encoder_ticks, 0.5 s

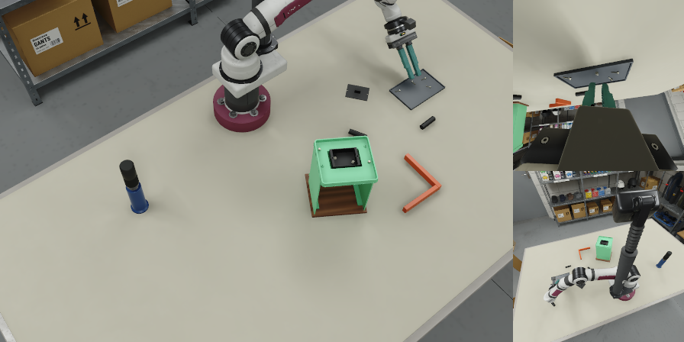R joints -84 65 71 -78 70 -58, 232 484 801, 74 -5 -67, 23 96 18, 12. Camera 899 -643 2135, -43 33 -84, 61 79 0
1093,2792,2858,1158,2847,1388,12

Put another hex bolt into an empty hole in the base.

1084,2790,2920,1085,2795,1300,12
